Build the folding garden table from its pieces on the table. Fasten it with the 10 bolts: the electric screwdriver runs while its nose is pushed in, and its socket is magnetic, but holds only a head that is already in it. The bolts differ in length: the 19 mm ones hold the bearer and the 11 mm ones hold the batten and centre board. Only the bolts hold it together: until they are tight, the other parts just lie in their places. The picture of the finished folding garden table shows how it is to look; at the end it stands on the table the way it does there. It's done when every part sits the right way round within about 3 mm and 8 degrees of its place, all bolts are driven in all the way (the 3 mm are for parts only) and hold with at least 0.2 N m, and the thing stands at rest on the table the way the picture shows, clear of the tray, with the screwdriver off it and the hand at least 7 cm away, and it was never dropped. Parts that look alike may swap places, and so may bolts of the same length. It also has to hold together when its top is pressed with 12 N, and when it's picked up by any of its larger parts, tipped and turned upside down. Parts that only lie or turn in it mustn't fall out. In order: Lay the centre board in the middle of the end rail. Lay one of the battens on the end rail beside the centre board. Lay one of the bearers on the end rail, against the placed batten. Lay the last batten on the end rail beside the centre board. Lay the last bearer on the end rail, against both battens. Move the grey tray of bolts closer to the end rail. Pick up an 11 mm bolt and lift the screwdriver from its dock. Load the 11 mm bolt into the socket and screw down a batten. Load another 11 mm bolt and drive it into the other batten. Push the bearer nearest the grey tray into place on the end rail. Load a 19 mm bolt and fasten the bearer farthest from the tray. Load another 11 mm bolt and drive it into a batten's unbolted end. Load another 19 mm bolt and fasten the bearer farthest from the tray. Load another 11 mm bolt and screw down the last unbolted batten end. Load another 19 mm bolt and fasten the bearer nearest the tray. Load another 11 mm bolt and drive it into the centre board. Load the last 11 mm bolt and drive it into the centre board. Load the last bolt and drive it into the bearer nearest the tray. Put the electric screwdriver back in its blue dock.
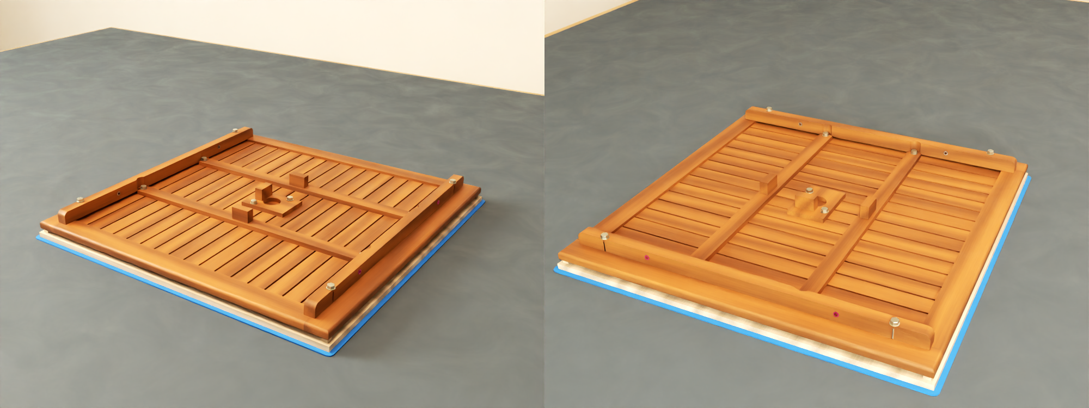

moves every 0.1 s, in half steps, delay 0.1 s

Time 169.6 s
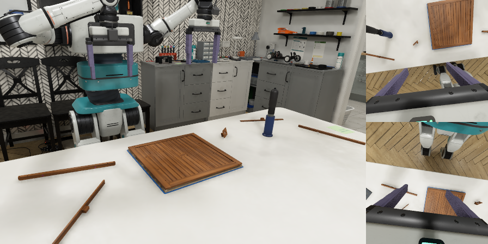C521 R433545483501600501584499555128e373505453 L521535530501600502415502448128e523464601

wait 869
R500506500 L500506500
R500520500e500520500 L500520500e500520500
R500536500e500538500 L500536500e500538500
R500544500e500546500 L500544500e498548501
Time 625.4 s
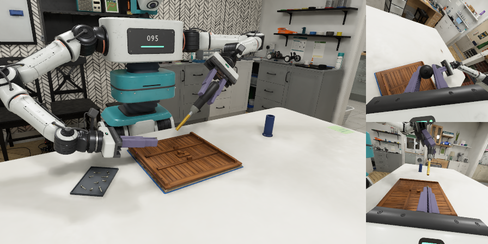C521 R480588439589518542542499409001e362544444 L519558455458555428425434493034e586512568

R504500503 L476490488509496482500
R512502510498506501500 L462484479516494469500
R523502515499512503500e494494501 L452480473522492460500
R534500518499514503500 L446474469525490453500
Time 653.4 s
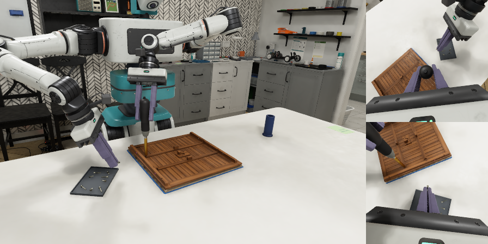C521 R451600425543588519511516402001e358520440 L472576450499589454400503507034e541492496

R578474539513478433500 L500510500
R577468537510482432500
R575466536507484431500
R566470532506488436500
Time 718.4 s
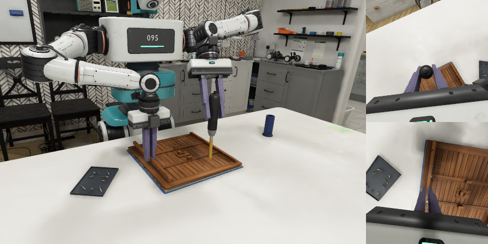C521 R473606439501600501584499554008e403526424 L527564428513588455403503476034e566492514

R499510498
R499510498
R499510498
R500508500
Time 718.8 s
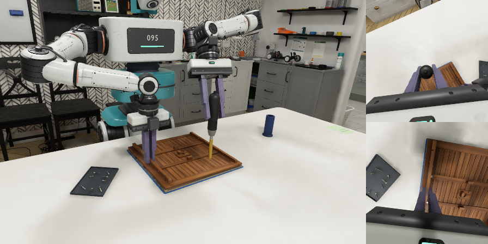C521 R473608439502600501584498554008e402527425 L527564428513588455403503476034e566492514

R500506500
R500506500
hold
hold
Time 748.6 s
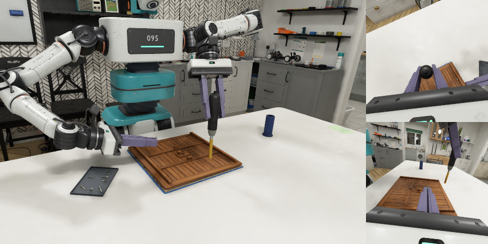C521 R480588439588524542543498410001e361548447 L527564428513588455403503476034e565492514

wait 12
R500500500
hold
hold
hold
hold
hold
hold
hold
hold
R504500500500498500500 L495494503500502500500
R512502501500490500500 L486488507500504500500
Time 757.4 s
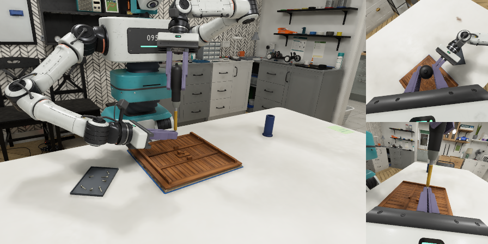C521 R495584446578525557559499419001e378552440 L498547443500588453400503504034e560481514

R497500499
R498498496
R499498498500498500500
R502498499500488500500
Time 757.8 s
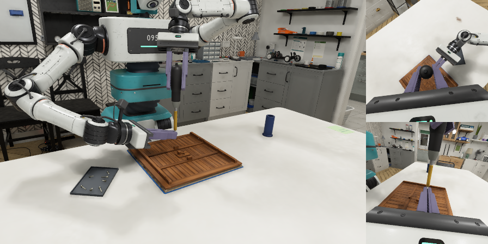C521 R494584446578525557559499419001e378552440 L498546443500588453400502504034e560481514

R503498501500480500500e540498482
R500498500500478500500
R500498500500482500500
R500498500500490500500 L501498502
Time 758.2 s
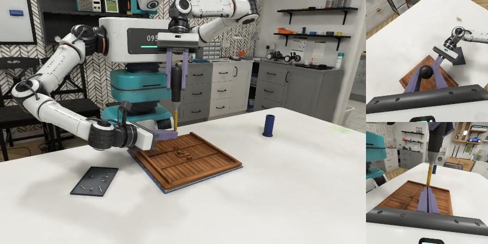C521 R494584446569525568570499429001e385552437 L498547443500588453400503504034e560481514

hold
hold
hold
hold
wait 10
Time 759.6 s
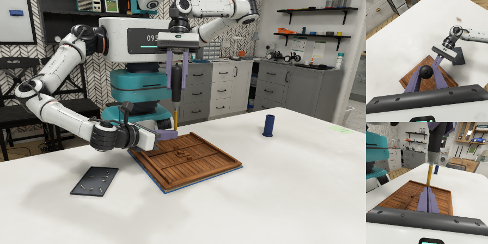C521 R494584446568525569572499430001e388552436 L498547443500588453400503504034e560481514

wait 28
R500500500500500500514
R500500500500500500512
hold
hold
R499502498
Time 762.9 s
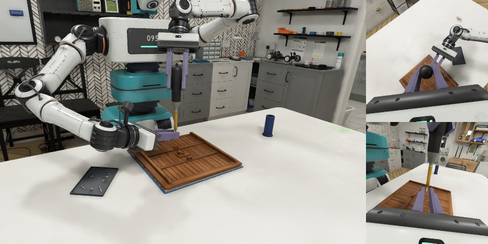C521 R495584446568525569572499430015e388552436 L498547443500588453400503504034e560481514

R495500494
R488498490501500502500
R480498483502502508500
R472500481506506515500 L501498502
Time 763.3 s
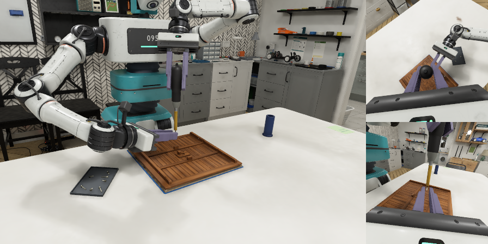C521 R493583444567526569572501430013e388552436 L498547443500588453400503504034e560481514

R465502480510510529500 L505500509504492503500
R461504482514514540500 L508504520506480504500
R459506485517520552500 L516508535510466506500
R459508490521526559500 L518512549513456507500
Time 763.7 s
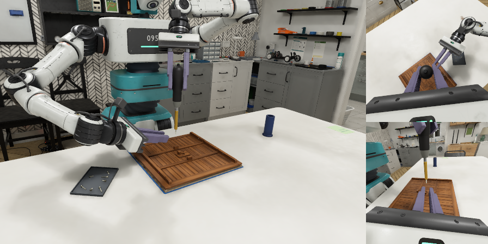C521 R485584440566537566562524425013e382546435 L499548447503590456400500494034e560481514

R459510490519530560500 L524512560515446508500
R457512491519532560500 L525514566515438508500e491476509
R456512489519534560500 L527514570514434506500
R456512489518538558500 L527514570513432503500
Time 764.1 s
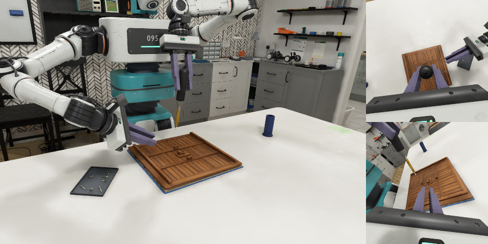C521 R476585438559556558524556421013e374537434 L503551461514594470412497452034e559477516

R458512488516542557500 L528514571512432501500
R459514490514544554500 L528512571511432499500
R459514490513546552500e481464503 L527512570509432495500e489480505
R459514490512548550500 L524514569505434493500
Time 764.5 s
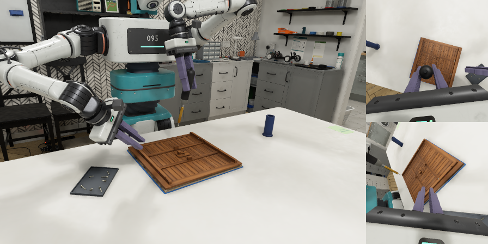C521 R468588435549573548473565429013e369529434 L507553476525596488448503414034e557473517

R458512488509550549500 L525514570503434489500
R459514490507554548500 L527514570503432487500
R456516489505556545500 L527512570501434484500e483478502
R456516489504558543500 L523512567500436482500
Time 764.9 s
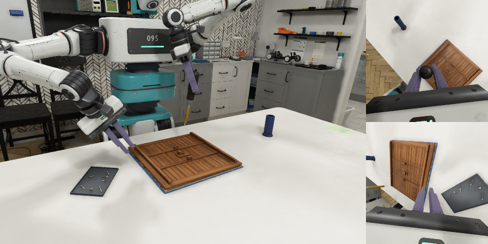C521 R460592432536586536427550454013e365523435 L512557490535594506498507400034e555470518

R456514489500560540500 L518516561498444483500
R456514489497560538500 L517520550499454485500
R456514489496562536500 L514522536499466489500
R456514489495564534500 L508522520499480494500
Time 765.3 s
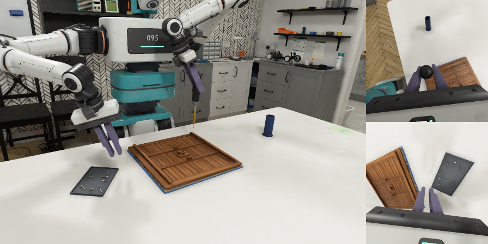C521 R450595429522595522403524494013e362520437 L516562502542589520537503407034e551467517

R455516487493564530500 L503518510501492497500e493502495
R457518486490562528500 L500512504500498500500
R461522489488558524500 L498504501
R468524490488552520500
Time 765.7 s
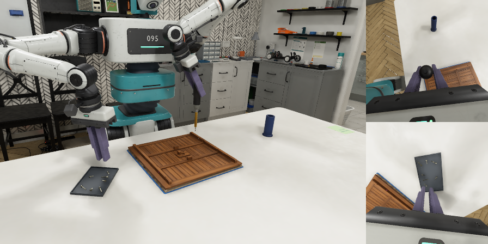C521 R441600425508599508408504540013e361519438 L517566503542588522543502410034e550468516

R474526493491540514500e505500497
R483526497496526509500
R493522499497512504500
R498516501499504503500
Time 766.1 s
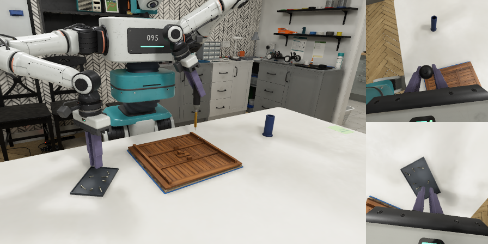C521 R436605423500600501422499562013e361520437 L517566503542588522543502410034e550467515

R500506500
hold
hold
hold
hold
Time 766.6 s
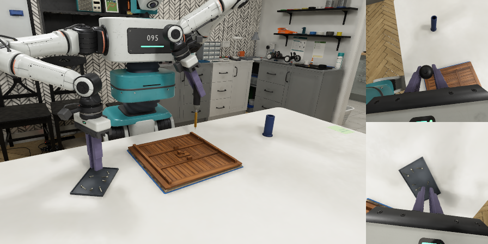C521 R436607423499600501422498563013e362521437 L517566503542588522543502410034e550467515

hold
hold
hold
hold
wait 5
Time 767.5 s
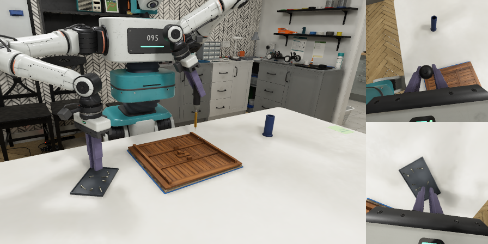C521 R436607423499600501422498563013e362521437 L517566503542588522543502410034e550467516

hold
hold
hold
hold
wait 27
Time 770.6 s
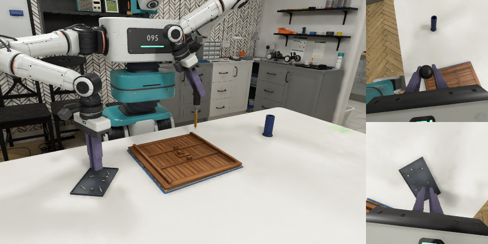C521 R436607423499600501422498563013e362521437 L517566503542588522543502410034e550467516

hold
hold
hold
hold
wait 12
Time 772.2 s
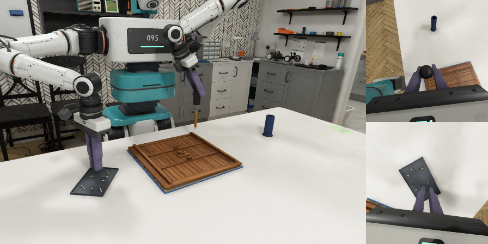C521 R436607423499600501422498563013e362521437 L517566503542588522543502410034e550467516

hold
hold
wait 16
R497502499500500500496 L500502500
R496506497 L498510501
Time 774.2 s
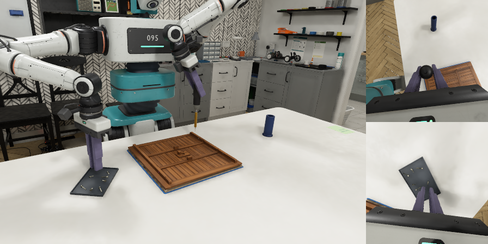C521 R436607423499600501422498563013e362521437 L517566503542588522543502410034e550467516

R495512494500500500495 L496514502
R494520492500500500504 L498512501
R492522493 L498508501
R495520496 L498504501
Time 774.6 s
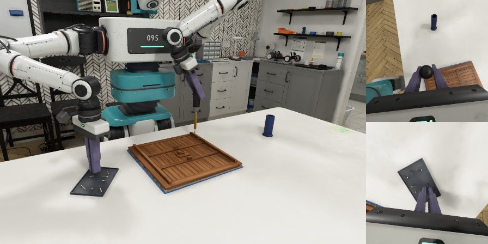C521 R435609422499600501422498563007e362521437 L517568504542588522543502410034e550469514

R496516497 L500504500
R500512500 L500506500
R500506500500500500492 L500508500
L500510500
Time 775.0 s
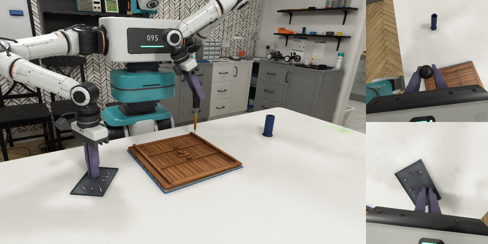C521 R434613422499600501422498563007e362522437 L516569504542588522543502410034e549469513

L499510498
hold
L499506498
R500502500500500500500 L502506499
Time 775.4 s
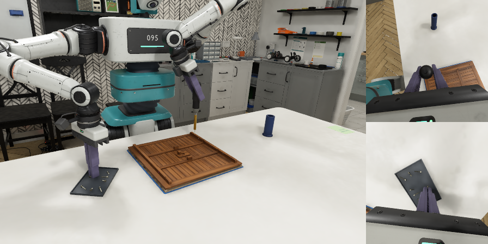C521 R434613422499600501422499563001e362522437 L516570504542588522543502410034e549469513

L504506498
L503506501
L502506504
L499506503
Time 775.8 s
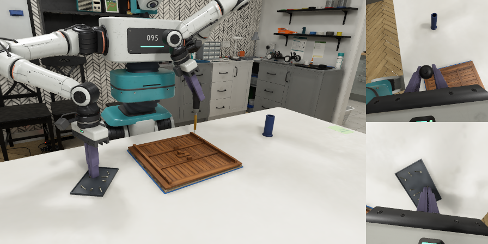C521 R434613422499600501422499563001e362522437 L516570503542588522543502410034e549470513

hold
L502502499
L501494497
hold
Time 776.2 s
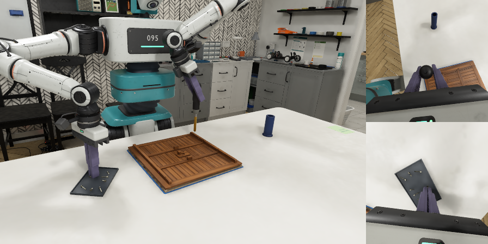C521 R434613422499600501422499563001e362522437 L516571504542588522543502410034e549470513

hold
hold
hold
hold
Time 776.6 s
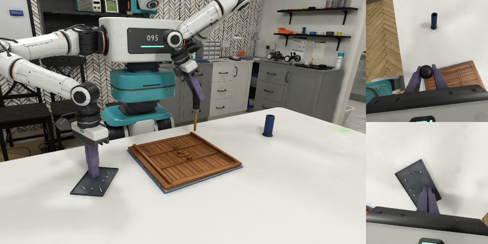C521 R434613422499600501422499563001e362522437 L517570504542588522543503410034e550470513

hold
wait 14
R500500500 L500500500
R500494500 L500504500
R501484502 L500508500
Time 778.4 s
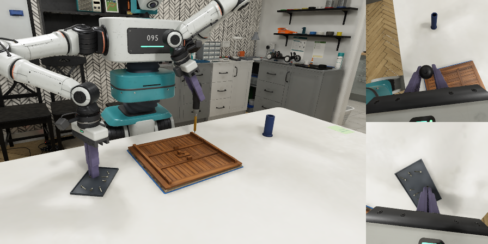C521 R434613422499600501422499563001e362522437 L517570504542588522543503410034e550470513

R501476502499496498500 L500512500
R505472502502488495500 L500512500499500498500
R515472503503478489500 L500512500
R525478505504464482500 L500514500
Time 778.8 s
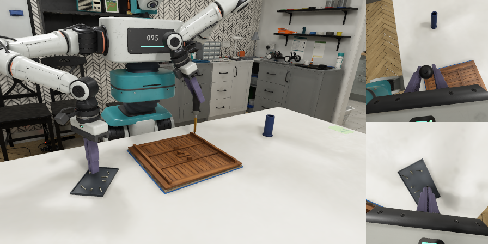C521 R434608422501600501420500559001e360521438 L516572504542588522543502410034e549471512

R533484508505452475500 L502514499
R537488510505446470500
R541490510501442468500
R539490511499442467500 L502514499
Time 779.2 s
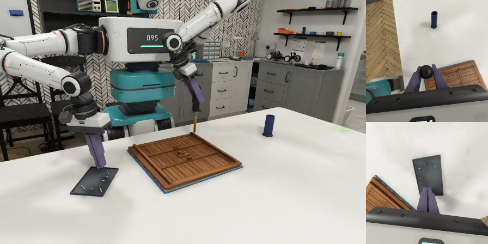C521 R441604425517598508405514529001e357520441 L516573504542588523543503410034e549471511

R539488511497442463500
R539486511493444461500
R538486512489446461500
R539486511486446460500
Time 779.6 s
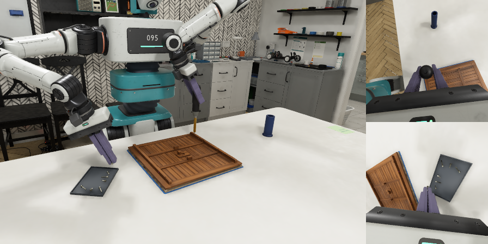C521 R450601428538591517409540487001e354521443 L516573504542588523543503410034e549471511

R541488510484448459500 L502514499
R541488510481450458500e502504499
R539486511478452457500
R539484509475454455500
